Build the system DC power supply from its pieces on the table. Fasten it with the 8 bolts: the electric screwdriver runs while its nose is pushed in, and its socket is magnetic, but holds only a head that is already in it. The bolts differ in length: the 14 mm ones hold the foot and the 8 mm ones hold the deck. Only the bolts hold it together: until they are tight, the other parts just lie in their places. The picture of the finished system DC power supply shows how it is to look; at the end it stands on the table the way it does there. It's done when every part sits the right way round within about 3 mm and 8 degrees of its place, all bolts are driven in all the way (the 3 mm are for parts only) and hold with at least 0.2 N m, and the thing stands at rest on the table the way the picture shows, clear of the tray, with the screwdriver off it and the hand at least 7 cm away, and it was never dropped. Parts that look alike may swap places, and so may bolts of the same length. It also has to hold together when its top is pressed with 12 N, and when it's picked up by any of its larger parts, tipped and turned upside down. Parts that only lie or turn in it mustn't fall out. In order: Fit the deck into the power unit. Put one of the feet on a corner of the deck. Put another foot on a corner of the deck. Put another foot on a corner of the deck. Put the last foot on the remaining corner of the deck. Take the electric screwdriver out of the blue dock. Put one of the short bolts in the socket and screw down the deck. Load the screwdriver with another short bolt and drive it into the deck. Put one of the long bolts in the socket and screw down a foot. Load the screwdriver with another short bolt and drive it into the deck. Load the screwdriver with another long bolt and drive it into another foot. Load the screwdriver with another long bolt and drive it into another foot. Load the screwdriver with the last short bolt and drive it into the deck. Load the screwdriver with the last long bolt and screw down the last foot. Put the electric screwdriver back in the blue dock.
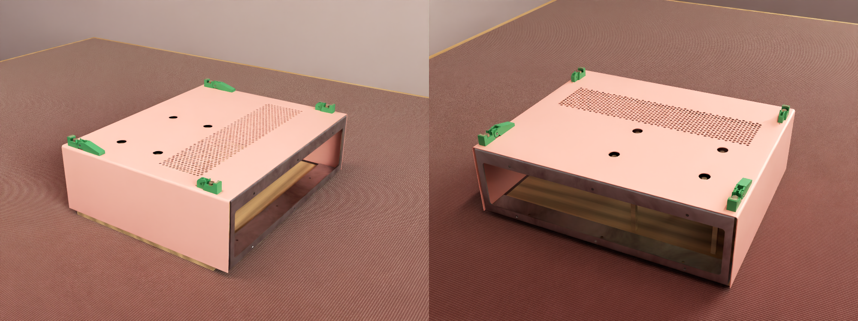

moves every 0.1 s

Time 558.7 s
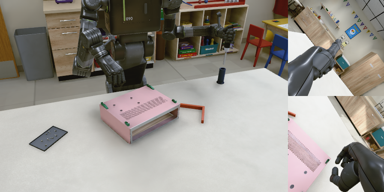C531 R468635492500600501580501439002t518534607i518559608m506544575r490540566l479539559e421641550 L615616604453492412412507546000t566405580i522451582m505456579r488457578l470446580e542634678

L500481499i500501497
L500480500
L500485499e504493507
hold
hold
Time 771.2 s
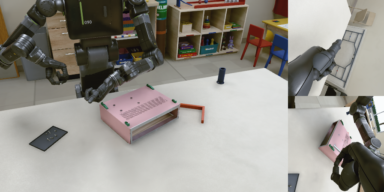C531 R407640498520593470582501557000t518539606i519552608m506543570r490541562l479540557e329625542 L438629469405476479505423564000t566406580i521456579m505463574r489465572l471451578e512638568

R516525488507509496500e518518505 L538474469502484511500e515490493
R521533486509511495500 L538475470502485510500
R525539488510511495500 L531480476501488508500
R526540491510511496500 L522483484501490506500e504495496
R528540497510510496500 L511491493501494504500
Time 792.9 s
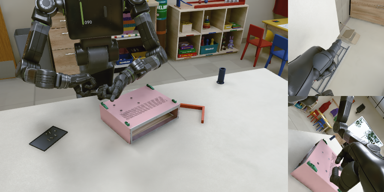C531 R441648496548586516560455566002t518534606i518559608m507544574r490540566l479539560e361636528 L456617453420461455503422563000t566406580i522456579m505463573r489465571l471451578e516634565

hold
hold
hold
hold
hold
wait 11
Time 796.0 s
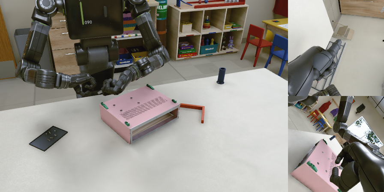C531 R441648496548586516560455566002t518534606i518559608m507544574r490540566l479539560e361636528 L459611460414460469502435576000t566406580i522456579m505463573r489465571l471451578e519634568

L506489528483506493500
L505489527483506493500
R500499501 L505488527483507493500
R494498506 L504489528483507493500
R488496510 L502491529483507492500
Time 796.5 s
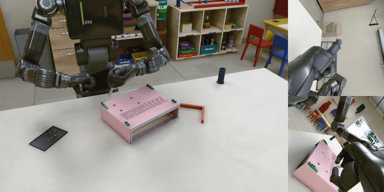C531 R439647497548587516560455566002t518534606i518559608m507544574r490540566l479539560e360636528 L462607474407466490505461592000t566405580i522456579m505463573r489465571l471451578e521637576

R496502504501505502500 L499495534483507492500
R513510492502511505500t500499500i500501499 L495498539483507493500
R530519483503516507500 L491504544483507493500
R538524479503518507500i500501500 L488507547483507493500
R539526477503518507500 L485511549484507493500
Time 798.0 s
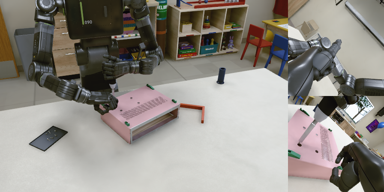C531 R462665483536593505588464531003t517534606i518560608m507544574r490540566l479539560e376638527 L449621517403492523522510597000t566405580i522456579m505463573r489466571l471451578e515648604

Ll500501499
hold
hold
hold
hold
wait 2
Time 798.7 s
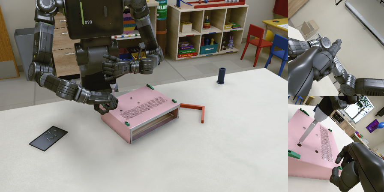C531 R462665483536593505588464531003t517534606i518560608m507544574r490540566l479539560e376638527 L449621517403492523522510597000t566405580i522456579m505463573r489466571l470451578e515647604

hold
hold
hold
hold
hold
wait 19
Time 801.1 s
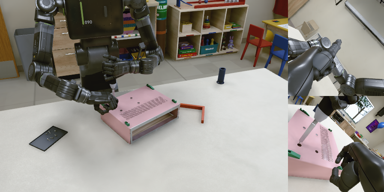C531 R462665483536593505588464531003t517534606i518560608m507544574r490540566l479539560e376638527 L449621517403492523522510597000t566405580i522456579m505463573r489466571l470451578e515647604

hold
hold
hold
hold
hold
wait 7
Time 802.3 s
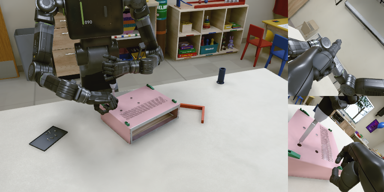C531 R462665483536593505588464531003t517534606i518560608m507544574r490540566l479539560e376638527 L449621517403492523522510597000t566405580i522456579m505463573r489466571l470451578e515647604

hold
hold
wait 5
L500499500
L500501498
L499503497
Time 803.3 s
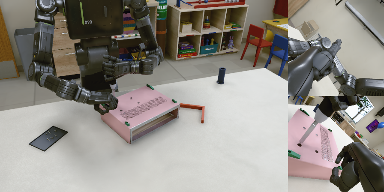C531 R462665483536593505588464531003t517534606i518560608m507544574r490540566l479539560e376638527 L449622517403492523522510597000t566405580i522456579m505463573r489466571l470451578e515647604

L499504498
L500503500
L501503501
hold
L500501501
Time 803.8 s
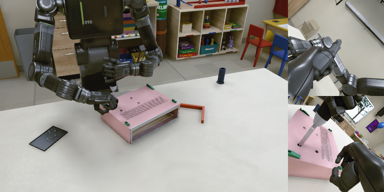C531 R462665483536593505588464531003t517534606i518560608m507544574r490540566l479539560e376638527 L450624516403492523522510597000t566405580i522456579m505463573r489466571l470451578e514648604

hold
L500499501
hold
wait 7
L499499501
L498499502
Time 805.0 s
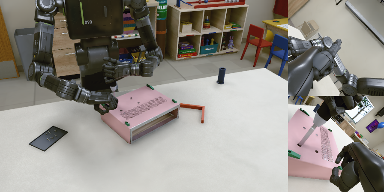C531 R462665483536593505588464531003t517534606i518560608m507544574r490540566l479539560e376638527 L450624516403492523522510597000t566405580i522456579m505463573r489466571l470451578e514648604

hold
L498500501
L498500500
L499499499
L500499499
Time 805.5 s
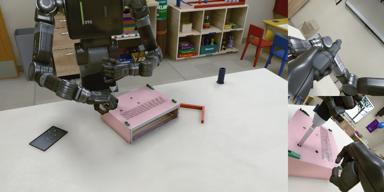C531 R462665483536593505588464531003t517534606i518560608m507544574r490540566l479539560e376638527 L449624516403493523522510597000t566405580i522456579m505463573r489466571l470452578e514648604

L502499500
L502499502
L501499503
L498499503i500500497
L497500502
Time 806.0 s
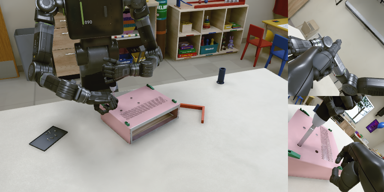C531 R462665483536593505588464531003t517534606i518560608m507544574r490540566l479539560e376638527 L449624516403492523522510597000t566405580i522456579m505463573r489466571l470452578e514648604

L497500500
L499500498
L501500498
L502500500
L503500502r499499496
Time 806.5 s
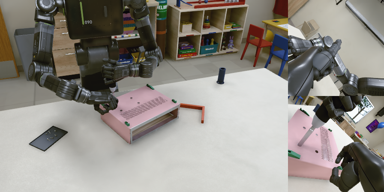C531 R462665483536593505588464531003t517534606i518560608m507544574r490540566l479539560e376638527 L449625516403492523522510597000t566405580i522456579m505463573r489466571l470452578e514648604

L501500504
L498501504
Li500500496
L499500500
L500500499
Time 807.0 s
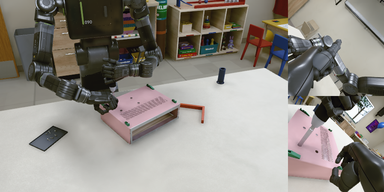C531 R462665483536593505588464531003t517534606i518560608m507544574r490540566l479539560e376638527 L449625517403493523522511597000t566405580i522456578m505463573r489466570l470452578e514648604

L500500499
hold
hold
hold
Le491503501
hold
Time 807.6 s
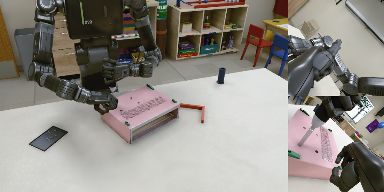C531 R462665483536593505588464531003t517534606i518560608m507544574r490540566l479539560e376638527 L449625516403493523522510597000t566405580i522456578m505463573r489466570l470452578e513648604

L500501500
L500502501
L500503501
hold
L499502500
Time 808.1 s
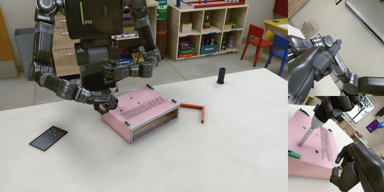C531 R462665483536593505588464531003t517534606i518560608m507544574r490540566l479539560e376638527 L449625517403493523522511597000t566405580i522456578m505463573r489466570l470452578e511649605

L499502500
L500503500
hold
hold
hold
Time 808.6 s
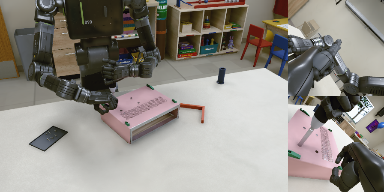C531 R462665483536593505588464531003t517534606i518560608m507544574r490540566l479539560e376638527 L449626516403494523522511597000t566405580i522456578m505463573r489466570l470452578e511649604

L500503500
hold
hold
hold
hold
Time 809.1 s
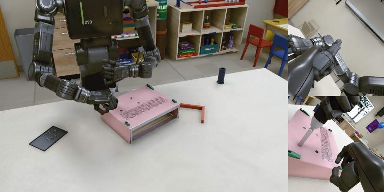C531 R462665483536593505588464531003t517534606i518560608m507544574r490540566l479539560e376638527 L448626516403494523522511597000t566405580i522456578m505463573r489466570l470452578e511649604

hold
hold
hold
hold
L501503500
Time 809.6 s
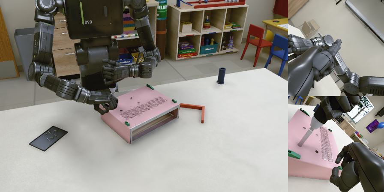C531 R462665483536593505588464531003t517534606i518560608m507544574r490540566l479539560e376638527 L448626516403494523522511597000t566405580i522456578m505463573r489466570l470452578e511649605

hold
hold
L500502500
L500503500
hold
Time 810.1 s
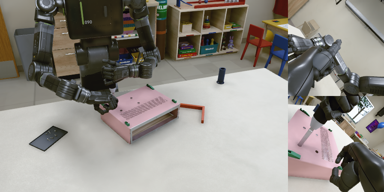C531 R462665483536593505588464531003t517534606i518560608m507544574r490540566l479539560e376638527 L449627516403494523522511597000t566405580i522456578m505463573r489466570l470452578e511649605

hold
hold
L500503500
hold
hold
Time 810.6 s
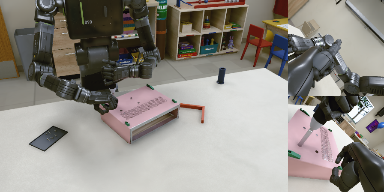C531 R462665483536593505588464531003t517534606i518560608m507544574r490540566l479539560e376638527 L448627516403494523522511597000t566405580i522456578m505463573r489466570l470452578e511649605

hold
hold
L500503500
Li500501496m500499495
hold
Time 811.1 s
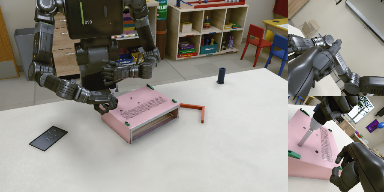C531 R462665483536593505588464531003t517534606i518560608m507544574r490540566l479539560e376638527 L448627517403494522522511597000t566405580i522457578m505463573r489466570l470452578e511649605

hold
hold
Ll501500499
Le492502502
hold
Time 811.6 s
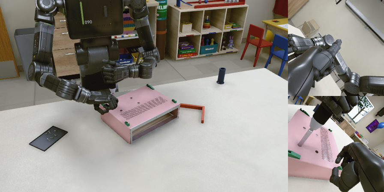C531 R462664483536593505588464531003t517534606i518560608m507544574r490540566l479539560e376638527 L448627517403494523522511597000t566405580i522457578m505464572r489466570l471451578e510649605

hold
L501503500l500501499
hold
hold
hold
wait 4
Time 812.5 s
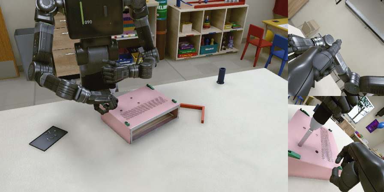C531 R462665483536593505588464531003t517534606i518560608m507544574r490540566l479539560e376638527 L448627517403494523522511597000t566405580i522457578m505464572r489466570l471452578e510649605

hold
hold
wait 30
R491502499500499502500 L500500500
R479506499500499504500 L500495500
R465510499499498507500 L500488500
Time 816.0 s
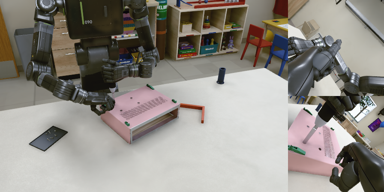C531 R456666482533594505589467532003t517534606i518560608m507544574r490540566l479539560e373638527 L448626517403494523522510597000t566405580i522457578m505464572r489466570l471452578e510649605

R455513501499497509500 L499481500
R449514502499496511500 L499475500
R448515502500496511500 L500479501
R448516501500496511500 L501487501
R448517500499496511500 L501493501
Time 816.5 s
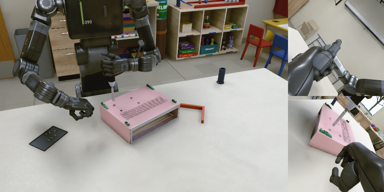C531 R430674482515599505591485538003t517534606i518560608m507544574r490540566l479539560e359635528 L448618516403493523522510597000t566405580i522457578m505464572r489466570l471452578e512648603

R448516500499496511500
R448515500499496511500
R448515501499496511500
R449516502499497511500
R457513501500497510500
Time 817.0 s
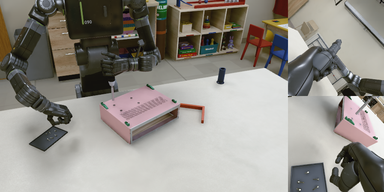C531 R402682482496600503590502544003t517534606i518560608m507544574r490540566l479539560e345630531 L448617516403492523522510597000t566405580i522457578m505464572r489466570l471452578e512648603

R467510500500498508500
R481505499
R492501500500499502500
R499499500
hold
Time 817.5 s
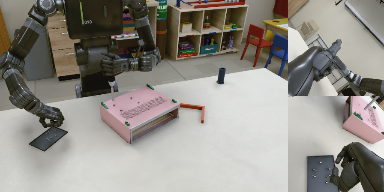C531 R395684482490599503589507546003t517534606i518560608m507544574r490540566l479539560e342628531 L448617516403492523522510597000t566405580i522457578m505464572r489466570l471452578e512648603

hold
hold
hold
hold
hold
R501499501
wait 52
R501505501
R502516501
R502525501
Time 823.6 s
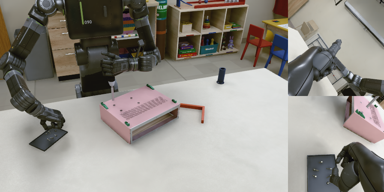C531 R395689482490599503589507546003t517534606i518560608m507544574r490540566l479539560e343629531 L448617516403492523522510597000t566405580i522457578m505464572r489466570l471452578e512648603

R501528500
R500525500
R500518500
R500510500
hold
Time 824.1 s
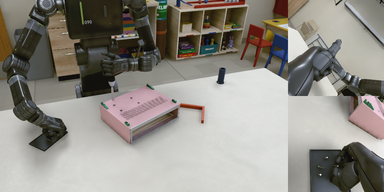C531 R395699481490599504589507546003t517534606i518560608m507544574r490540566l479539560e347632531 L448617516403492523522510597000t566405580i522457578m505464572r489466570l471452578e512648603

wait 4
Ri499500500
hold
Rt500503500i500497500
Rt500505500i500496500
Ri500496500
Ri500496500
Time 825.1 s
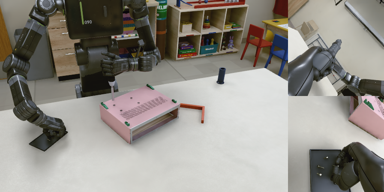C531 R395699481490599503589507546000t517538606i519556607m507544574r490540566l479539560e347632531 L448617516403492523522510597000t566405580i522457578m505464572r489466570l471452578e512648603

Ri500496500
Rt500501500i500496500
Rt500502500i500496500
Rt500503500
R500500501t500499500i500500501
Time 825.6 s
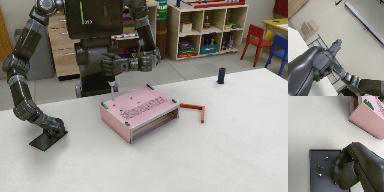C531 R395699481490599503589507546000t518540606i519552608m507544574r490540566l479539560e347632531 L448617516403492523522510597000t566405580i522457578m505464572r489466570l471452578e512648603

Rt500501499i500498499m500500499r500500499l500500499
Rt500502498i500498498m500500497r500500497l501500497
Ri501497498
Rm500500497r500500497
Rm500500497r500500497l500500498
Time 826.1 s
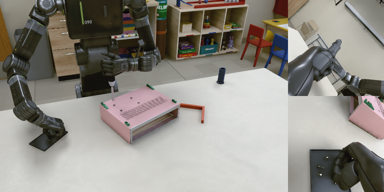C531 R395699481490599503589507546000t518539606i520552607m507544571r490540562l479539557e347632531 L448617516403492523522510597000t566405580i522457578m505464572r489466570l471452578e512648603

Rm500500497l500500498
Rm500500497r500501498l500501498
Rm500500497
Rr500501499l500501499
Rr500501499l500501499
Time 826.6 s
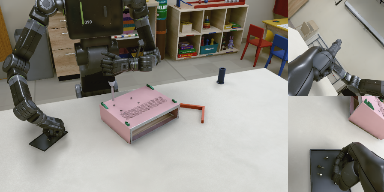C531 R395699482490599503589507546000t518539606i520552607m507544566r490541560l479540554e347632531 L448617516403492523522510597000t566405580i522457578m505464572r489466570l471452578e512648603

R500501501501501497500i500498499
R500502501502501495500t501502500m500500501
R500502501502501495500i500499500m500500502r500500501l500500501
hold
Rt500501500m500500502r500500502l500499502
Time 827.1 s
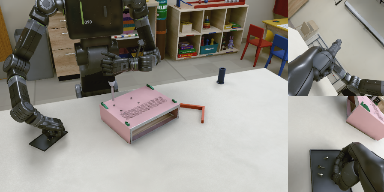C531 R395699482496600506590501544000t518539606i519552607m507544568r490541560l478541555e347632532 L448617516403492523522510597000t566405580i522457578m505464572r489466570l471452578e512648603

R501501501
R501498501499499500500
R500493501m500500501
R500489500497500498500r500500501
R500487500496500496500
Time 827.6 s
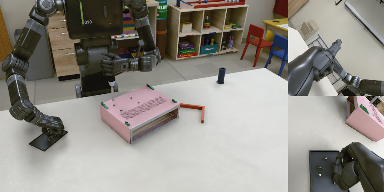C531 R395697481498600503589501545000t518539606i519552608m507544570r490541562l478540556e345631532 L448617516403492523522510597000t566405580i522457578m505464572r489466570l471452578e512648603

R500490501497500496500
hold
Rl501500501
hold
Rm500500501
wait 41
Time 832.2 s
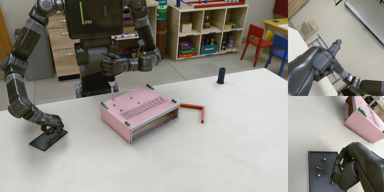C531 R395695481501600501589499545000t518539606i519552608m507544570r490541562l479540557e343631534 L448617516403492523522510597000t566405580i522457578m505464572r489466570l471452578e512648603

L500496495
L498490484502500500500
R503493502499499500500 L495483470505501500500r500499496l500501499
R506482505498498500500 L492480459507501499500
R510469509497497500500 L488478452508501499500
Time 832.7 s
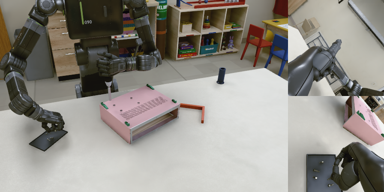C531 R397690483501600499588500547000t518539606i519552608m507544570r490541562l479540557e342631534 L446611503403490523523503597000t566405580i522457578m505464572r489466570l471452577e512646590

R514458513497496500500 L485480450510501499500e508478444
R516452516497496500500 L480484451512502499500m500499495l500501499e514470444
R516450517497496500500 L477492453513501499500e506471449
R517449517497496500500 L471498463516501499500
R517449517498496500500 L466502476518502499500
